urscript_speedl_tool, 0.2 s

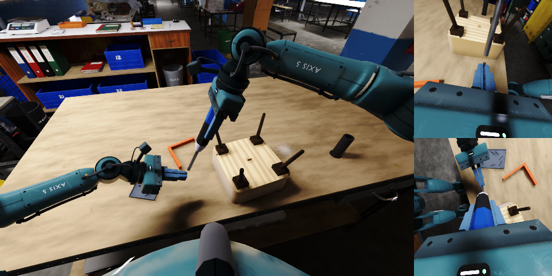R 4 289 339, -36 93 -8, -14 3 99, 31. L -78 464 319, 88 42 21, 23 0 -97, 2. Base. Head 2 43. Camera 576, 0 68 73, 100 0 0

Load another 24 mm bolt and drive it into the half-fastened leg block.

speedl(in_tool([0.000, 0.000, 0.000, 0.00, 0.00, 0.00]), a=5) # right
rq_move(254) # right
speedl(in_tool([0.031, -0.002, 0.010, 0.00, 0.00, 0.00]), a=5) # left
rq_move(244) # left
set_base([0.000, 0.000, 0.00])
set_head([0.00, 0.00])
